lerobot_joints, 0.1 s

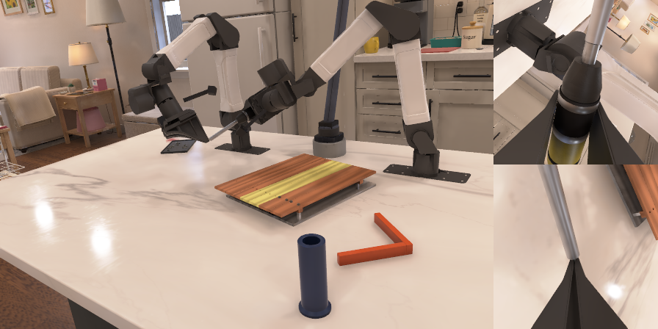R joints -12 2 117 67 54 18, 290 -236 106, 5 59 -80, 51 68 53, 1. L joints 66 9 123 -17 40 -88, 159 -179 151, -46 -84 -28, 20 -40 89, 32. Camera 1110 585 411, -73 -60 -32, -61 79 -10
{"right_j1.pos": -12.1, "right_j2.pos": 1.6, "right_j3.pos": 116.8, "right_j4.pos": 66.8, "right_j5.pos": 53.9, "right_j6.pos": 17.8, "right_grip.pos": 2, "left_j1.pos": 66.4, "left_j2.pos": 9.0, "left_j3.pos": 123.3, "left_j4.pos": -17.0, "left_j5.pos": 40.4, "left_j6.pos": -88.1, "left_grip.pos": 42}

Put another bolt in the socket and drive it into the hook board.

{"right_j1.pos": -9.6, "right_j2.pos": 2.2, "right_j3.pos": 114.6, "right_j4.pos": 68.4, "right_j5.pos": 57.7, "right_j6.pos": 19.4, "right_grip.pos": 0, "left_j1.pos": 66.3, "left_j2.pos": 9.0, "left_j3.pos": 118.3, "left_j4.pos": -5.2, "left_j5.pos": 40.3, "left_j6.pos": -92.9, "left_grip.pos": 35}
